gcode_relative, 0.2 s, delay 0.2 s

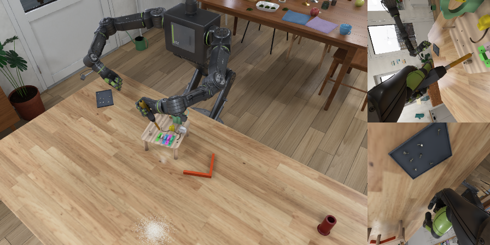R 468 -180 865, 9 95 -29, -53 -20 -82, 0, tips 18 36 106, 18 58 108, 7 43 74, -10 40 66, -21 39 59. L 666 178 1008, 65 -50 -57, 62 78 3, 0, tips 65 -96 79, 21 -34 78, 5 -29 62, -11 -28 57, -27 -37 67. Base. Camera 1253 895 1890, -55 -43 -71, -60 80 -2

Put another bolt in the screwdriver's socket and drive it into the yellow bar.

T1 G91 G1 X2.4 Y-8.7 Z-5.2 A-3.0 B-6.1 C5.0 S0.8
T2 G91 G1 X5.9 Y20.5 Z-8.2 A-0.7 B-0.9 C2.2 S0.0
